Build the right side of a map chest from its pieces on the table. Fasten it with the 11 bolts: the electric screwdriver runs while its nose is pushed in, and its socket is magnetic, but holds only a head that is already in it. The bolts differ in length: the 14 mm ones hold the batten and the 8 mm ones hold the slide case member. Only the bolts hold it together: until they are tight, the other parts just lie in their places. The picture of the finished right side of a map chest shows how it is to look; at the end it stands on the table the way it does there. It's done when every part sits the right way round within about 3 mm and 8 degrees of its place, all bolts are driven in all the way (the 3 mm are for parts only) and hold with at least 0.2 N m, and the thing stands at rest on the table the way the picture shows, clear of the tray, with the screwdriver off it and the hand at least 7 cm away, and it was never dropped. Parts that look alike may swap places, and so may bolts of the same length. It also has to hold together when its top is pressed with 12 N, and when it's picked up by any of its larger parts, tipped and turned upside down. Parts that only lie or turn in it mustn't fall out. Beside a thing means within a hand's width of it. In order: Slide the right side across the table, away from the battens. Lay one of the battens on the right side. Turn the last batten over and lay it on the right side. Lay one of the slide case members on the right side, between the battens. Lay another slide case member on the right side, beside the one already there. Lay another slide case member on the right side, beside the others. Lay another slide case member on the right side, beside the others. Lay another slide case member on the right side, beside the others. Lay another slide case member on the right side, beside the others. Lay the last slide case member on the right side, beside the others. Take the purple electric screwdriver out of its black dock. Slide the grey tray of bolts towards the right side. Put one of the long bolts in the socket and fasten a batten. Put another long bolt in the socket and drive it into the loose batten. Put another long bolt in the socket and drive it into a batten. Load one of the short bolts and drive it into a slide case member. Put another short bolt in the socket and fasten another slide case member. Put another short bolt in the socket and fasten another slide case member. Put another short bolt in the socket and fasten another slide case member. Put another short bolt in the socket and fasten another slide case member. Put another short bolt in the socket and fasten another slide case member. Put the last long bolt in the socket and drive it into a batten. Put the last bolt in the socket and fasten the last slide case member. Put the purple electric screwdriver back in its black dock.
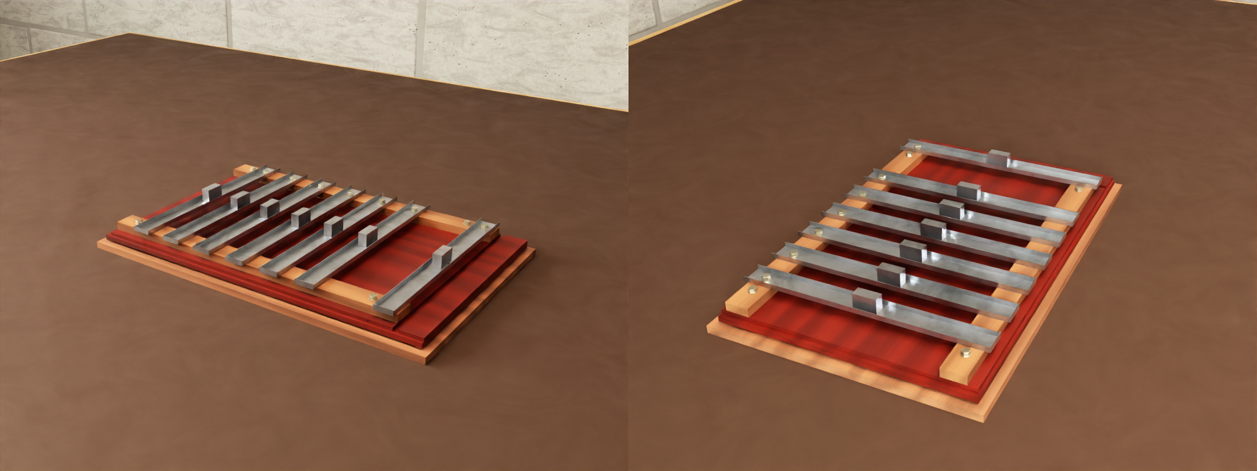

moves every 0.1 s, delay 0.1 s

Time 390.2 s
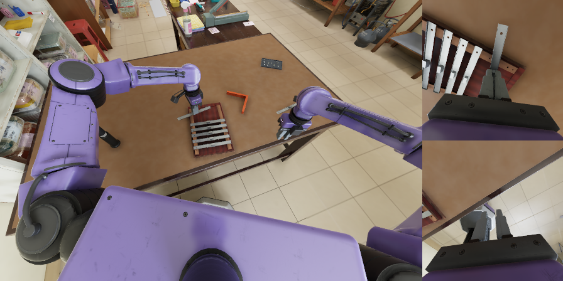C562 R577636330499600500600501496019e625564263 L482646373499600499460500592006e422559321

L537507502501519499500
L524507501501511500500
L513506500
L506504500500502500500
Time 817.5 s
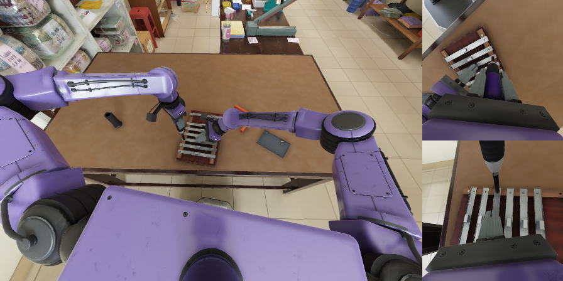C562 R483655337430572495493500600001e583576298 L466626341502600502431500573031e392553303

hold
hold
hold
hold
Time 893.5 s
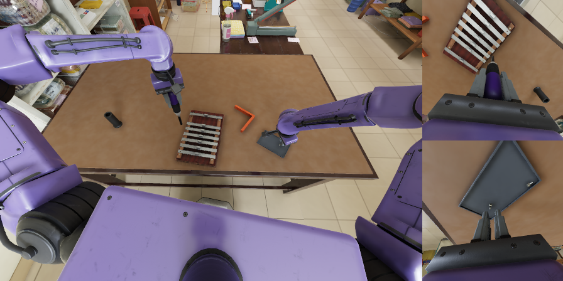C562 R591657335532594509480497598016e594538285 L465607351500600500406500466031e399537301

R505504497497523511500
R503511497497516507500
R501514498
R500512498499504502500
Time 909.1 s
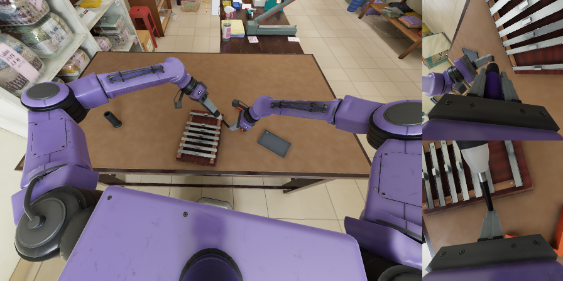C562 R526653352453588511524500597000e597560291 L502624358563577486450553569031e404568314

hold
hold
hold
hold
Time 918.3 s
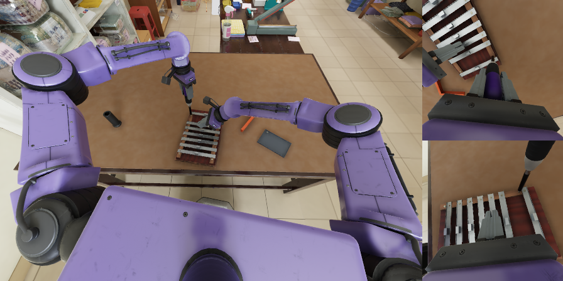C562 R486647354432572513519500598002e581570298 L473622378501600502431500573031e415553317

L500504499
L500504499
L500504499
L500505499
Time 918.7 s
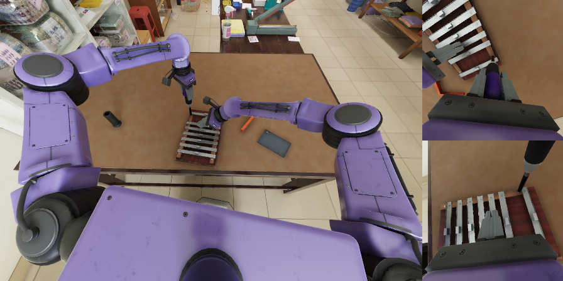C562 R486647354432572513519500598002e581570298 L473623378501600502431499573031e415553318

L500505499
L500505499
L500505499
hold
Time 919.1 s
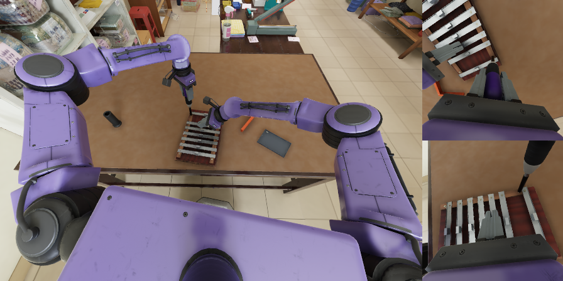C562 R486647354432572513519500598002e581570299 L473624378501600502431499573031e415554318

hold
hold
hold
hold
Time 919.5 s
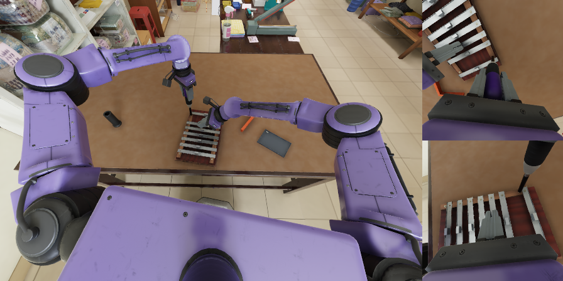C562 R486647354432572513519500598002e581570299 L473624378501600502431499573031e415554318

hold
hold
L500504500
L500505500
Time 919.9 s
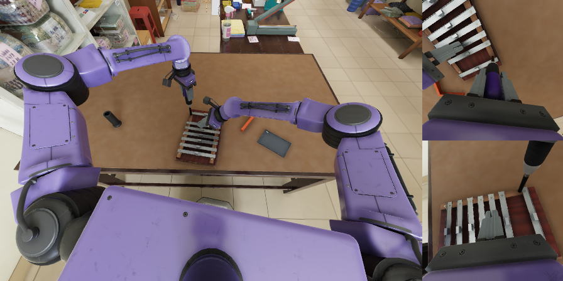C562 R486647354432572513519500598002e581570299 L473624378501600502431499573031e415554318

hold
L500506500
hold
L499505499
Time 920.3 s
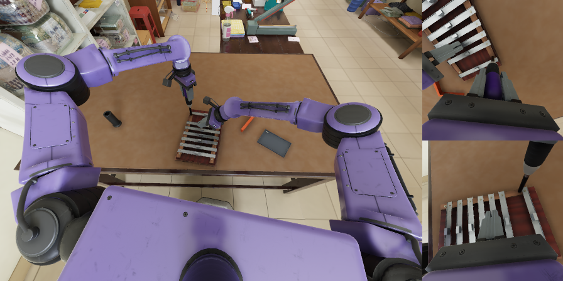C562 R486647354432572513519500598002e581570299 L473624378501600502431499573031e415554318

hold
L499505500
hold
hold
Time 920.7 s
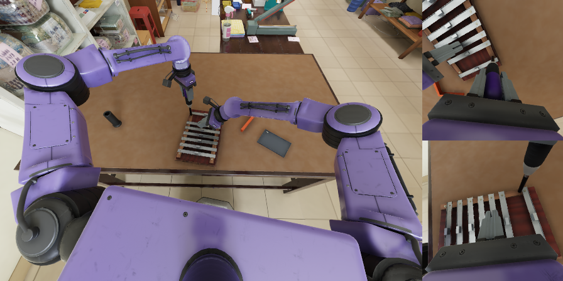C562 R486647354432572513519500598002e581570299 L473624378501600502431499573031e415554318

hold
hold
hold
hold
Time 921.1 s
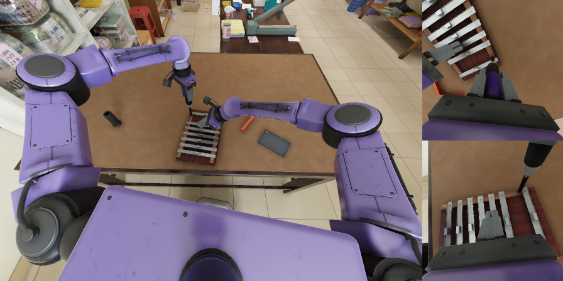C562 R486647354432572513519500598002e581570299 L473625378501600502431499573031e415554318

hold
R500501500 L499504500500500500500
R500503500
R501506500 L500504500
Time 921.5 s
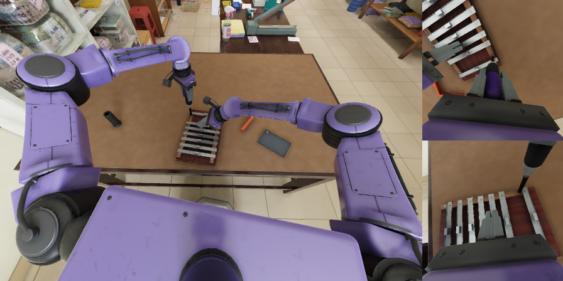C562 R486647354432572513519500598002e581570299 L473625378501600502431499573031e415554318

R501509500
R501510500 L500505501
R501511500
R501510500
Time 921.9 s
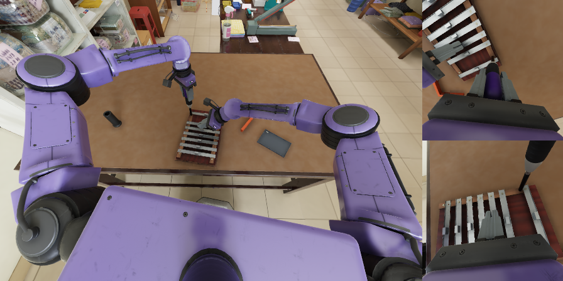C562 R486650354432572513519500598002e581571299 L473625378501600502431499573031e415554318

R501509501 L499505500
R501507501e501508499
R500506501 Le498504501
hold
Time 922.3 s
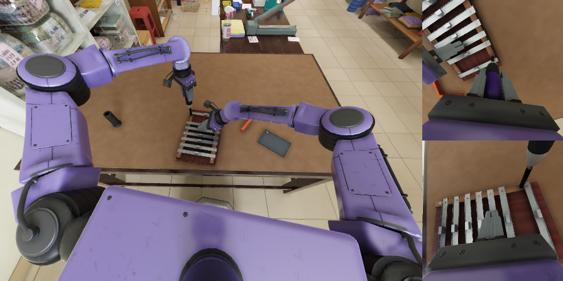C562 R486653354432572513519500598002e580573299 L473625378501600502431499573031e415554318

R500503500
L499504501
hold
hold
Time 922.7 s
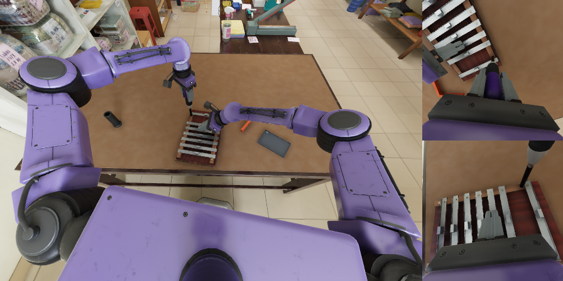C562 R486654354432572513519500598002e581575299 L473626378501600502431499573031e415555318

L500504500
hold
hold
hold
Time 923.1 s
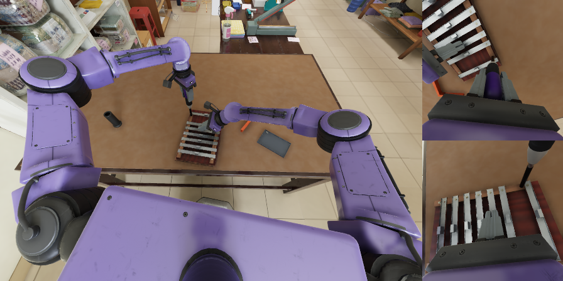C562 R486654354432572513519500598002e581575299 L473626378501600502431499573031e415555318

hold
L499504500
hold
L499505501
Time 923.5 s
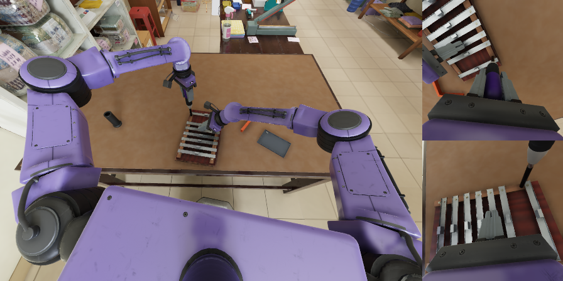C562 R486654354432572513519500598002e581575299 L473626378501600502431499573031e415555318

hold
hold
hold
hold
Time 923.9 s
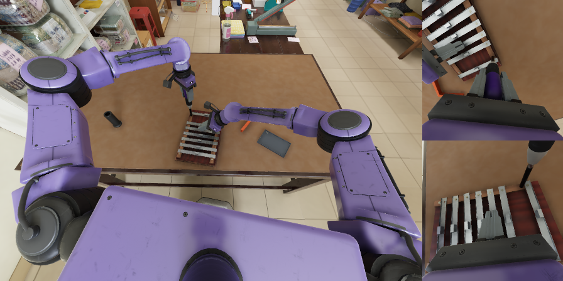C562 R486654354432572513519500598002e581575299 L473626378501600502431500573031e415556318

hold
hold
hold
hold
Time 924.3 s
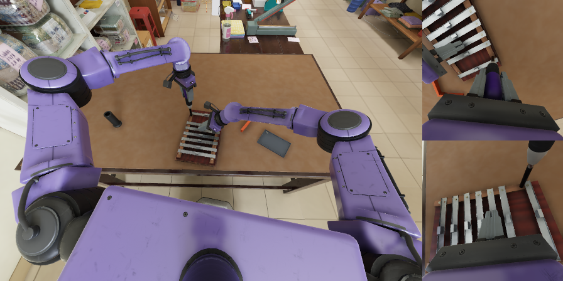C562 R486654354432572513519500598002e581575299 L473626378501600502431500572031e415556318

L499505500
hold
hold
hold
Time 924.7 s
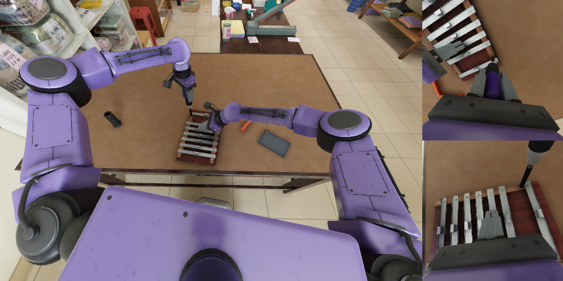C562 R486654354432572513519500598002e581575299 L473626378501600502431499573031e415556318

hold
hold
hold
hold
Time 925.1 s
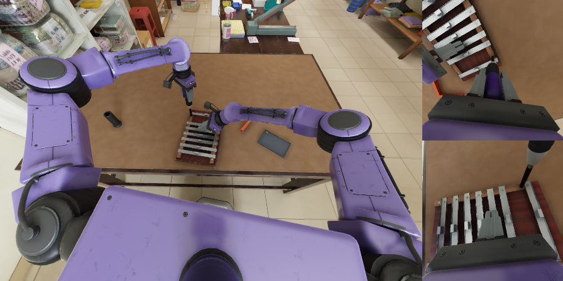C562 R486654354432572513519500598002e581575299 L473626378501600502431499573031e415556318

hold
hold
hold
hold
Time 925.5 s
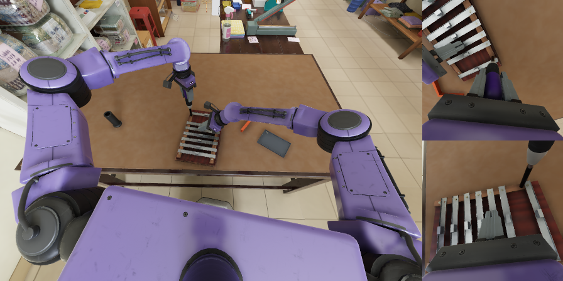C562 R486654354432572513519500598002e581575299 L473626378501600502431499573031e415556318

hold
R500502501 L500503500
R500504501 L499501500
R500505501 L499499500
L499498500
L499497500
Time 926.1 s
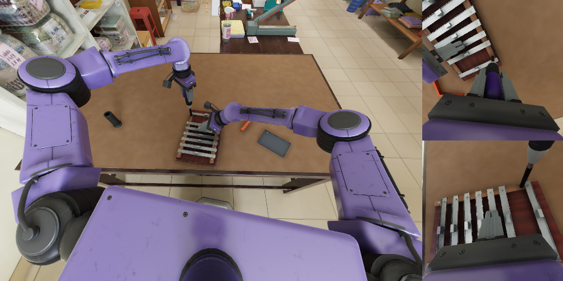C562 R486654354432572513519500598002e581576299 L473625378501600502431499573031e415555318

L499495500
L499492500
L500488500
L501490501
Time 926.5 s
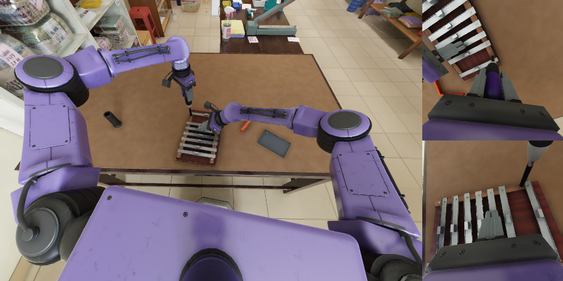C562 R486654354432572513519500598002e581576299 L473624378501600502431499573031e414555318

L501494502
hold
L500499501
hold
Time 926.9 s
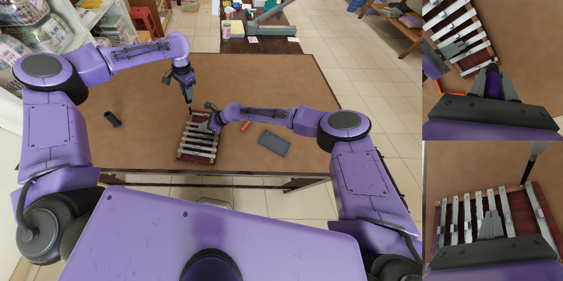C562 R486654354432572513519500598002e581576299 L473622378501600502431499573031e415553318

hold
hold
hold
hold
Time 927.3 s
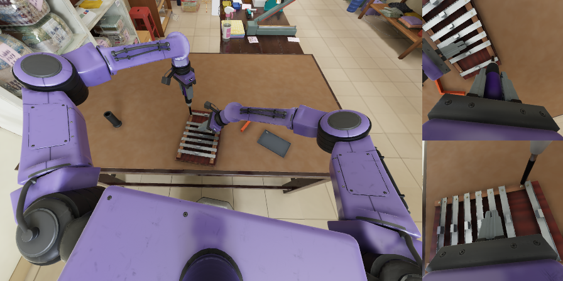C562 R486654354432572513519500598002e581576299 L473622378501600502431499573031e415553318

hold
hold
hold
hold
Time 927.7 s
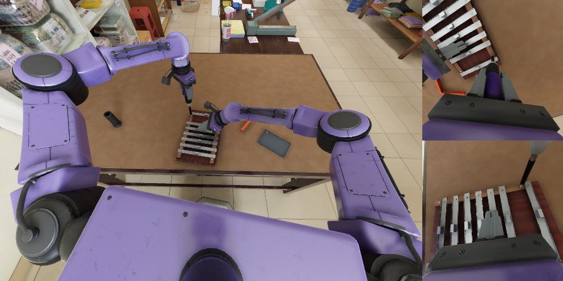C562 R486654354432572513519500598002e581576299 L473622378501600502431499573031e415553318

hold
hold
hold
hold
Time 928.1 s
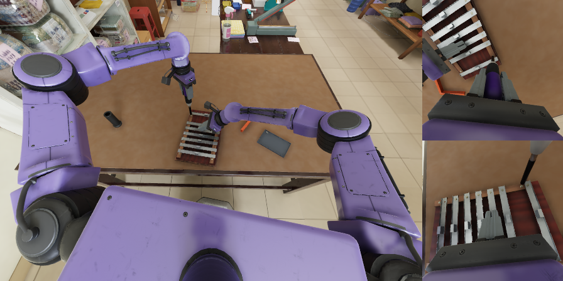C562 R486654354432572513519500598002e581576299 L473622378501600502431499573031e415553318

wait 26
R500503501 L500496501
R500501501 L500488501
R501496501 L500483501
R502489501501500499500 L500485501
R508482500503498497500
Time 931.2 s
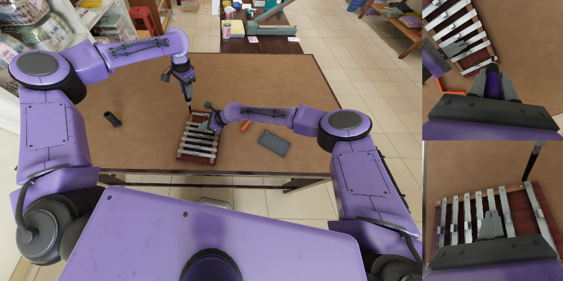C562 R487654353432572513519500598002e581575298 L473618378501600502431499573031e415552317

R517479499507495494500
R529482499511491490500
R542489500516487485500
R555495501519483481511e521468490
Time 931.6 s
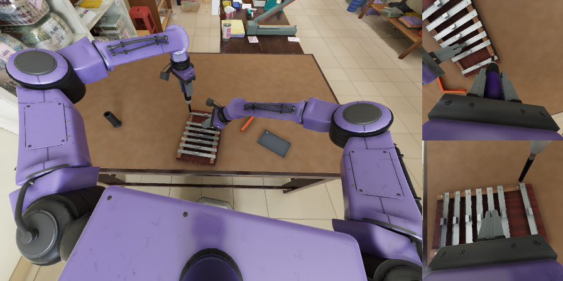C562 R492648353436576515513491599002e584568298 L473617378501600502431499573031e415551317

R563499501521479477500 Le499503500
R568502500522477475500
R569504500521476473500
R569504500520475473500e516472485
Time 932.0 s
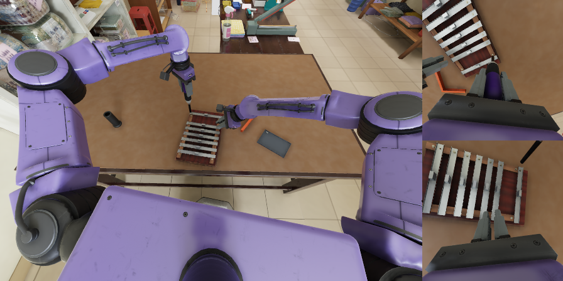C562 R512647353452585522486468594013e590557294 L473617378501600502431499573031e415551317

R569504500518474472500
R571504500517474471500e515478485
R572505499515473470500
R572505499513473470500
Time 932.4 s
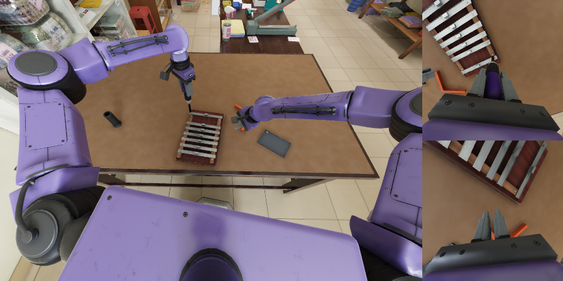C562 R535649354472591530450460577013e595549289 L473617378501600502431499573031e415552317

R571505500511473469500e510485488
R569505501510473469500
R567505502508474469500
R562507502506476471500
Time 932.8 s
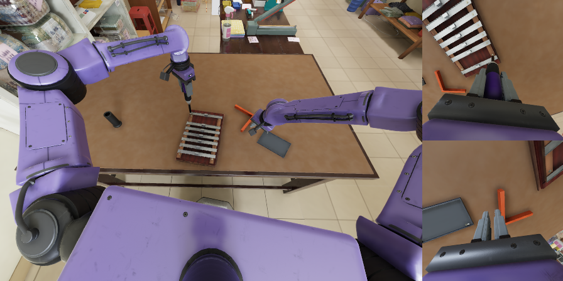C562 R557651354493593537418474552013e599544285 L473618378501600502431499573031e415552317

R553511501504480475500e503499497
R541516500503485481500
R528520500502490487500
R516519499 L500499500
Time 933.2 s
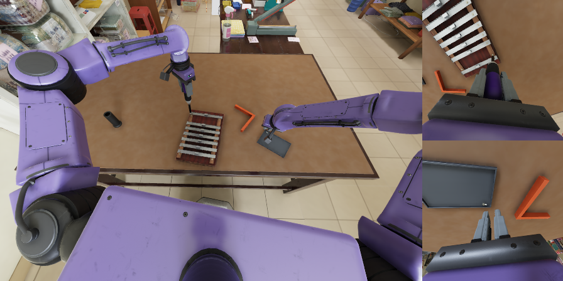C562 R574654354509591541405495531013e600543283 L473618378501600502431499573031e415552317

R507516500501498496500
R502511499
R500506500500500499500
hold
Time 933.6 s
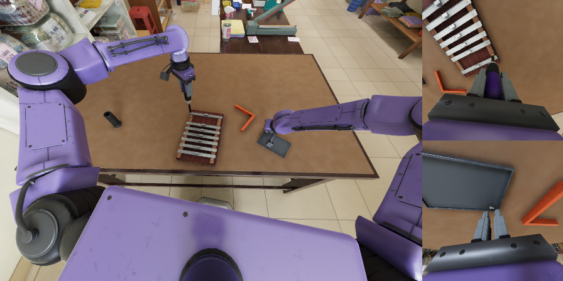C562 R576659354512590543404500528013e600546285 L473618378501600502431499573031e415552317

hold
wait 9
R501502499
R501504499
R501506499
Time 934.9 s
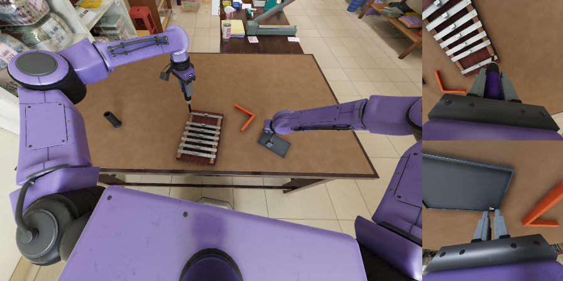C562 R576660354512590542404500528013e600546285 L473618378501600502431499573031e415552317

R500507499
R499507499
R499505499
R500503499
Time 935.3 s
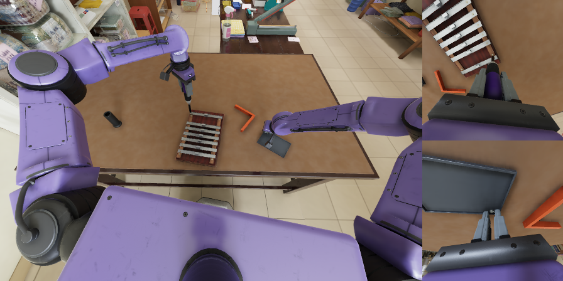C562 R577662354512590542404500528013e600548286 L473618378501600502431499573031e415552317

hold
hold
hold
R500500500500500500487
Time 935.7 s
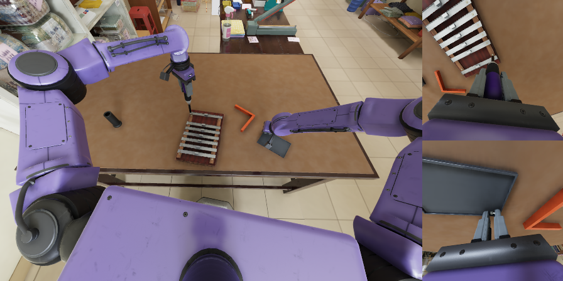C562 R577662354512590542404500528013e600548286 L473618378501600502431499573031e415552317

hold
hold
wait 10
R500498500
R500496498
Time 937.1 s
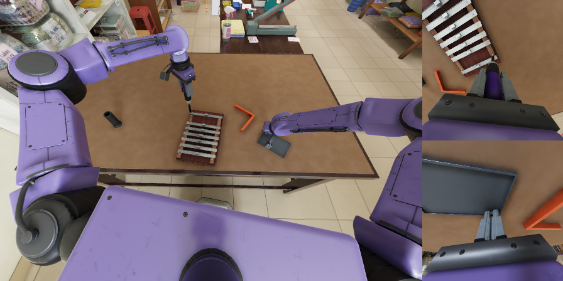C562 R577662354512590542404500528006e600548286 L473618378501600502431499573031e415552317

R500493494
R500492488
R500492483
R499495481
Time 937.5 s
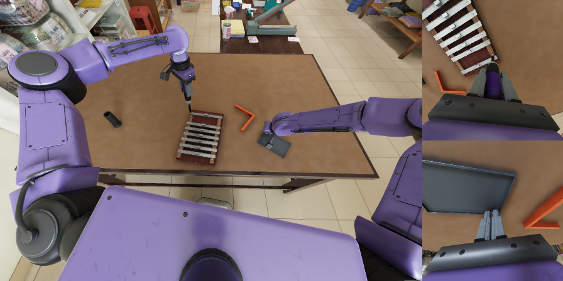C562 R577661352512590542404500528006e600547285 L473618378501600502431499573031e415552317

R499500482
R499504486
R500506491
R500506495
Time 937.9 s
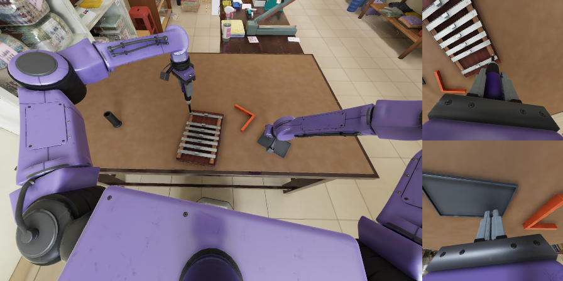C562 R576660347512590542404500528006e603545283 L473618378501600502431499573031e415552317

R500506498
R500504499
hold
R500501500500500500515
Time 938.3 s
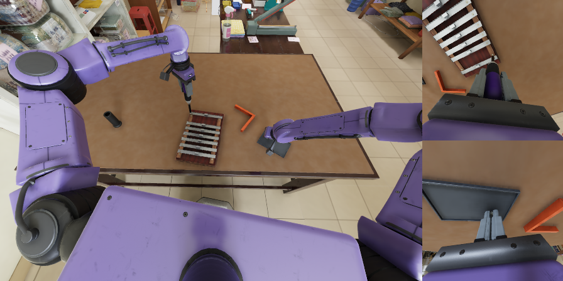C562 R576662346512590542404500528006e603546283 L473618378501600502431499573031e415552317

R500500500500500500507
hold
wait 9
R500499499
R500497499
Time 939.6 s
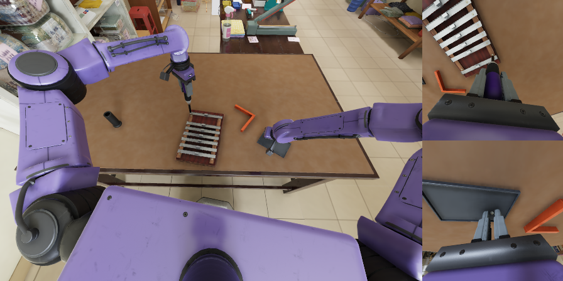C562 R576662346512590542404500528013e603547283 L473618378501600502431499573031e415552317

R500494499499498500500
R499491500497494499500
R498488501494487499500
R497485502491478498500e494483496
